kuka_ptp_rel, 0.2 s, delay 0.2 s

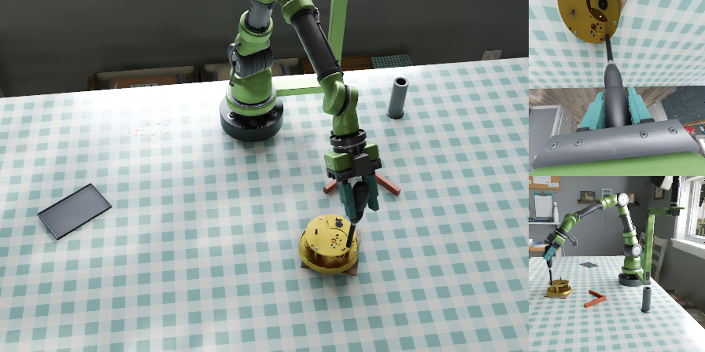R joints -24 14 -4 102 -11 33 -3, 489 172 977, 55 16 -82, -28 96 0, 39. Camera 1229 -98 1974, -64 7 -76, 11 99 0

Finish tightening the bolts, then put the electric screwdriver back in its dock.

PTP_REL {A1 0.13, A2 0.14, A3 0.07, A4 0.12, A5 0.18, A6 -0.31, A7 -0.06}
GRIP(29.2)
